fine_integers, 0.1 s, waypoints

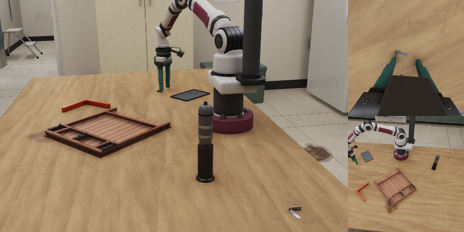R 159 -483 782, 0 0 -100, -58 -81 0, 50. Camera 360 1285 1254, -13 -94 -33, -99 14 -2
15899,-48252,78163,-29915,9585,23,5005

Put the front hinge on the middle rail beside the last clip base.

16225,-47823,77960,-29956,9768,9,5008
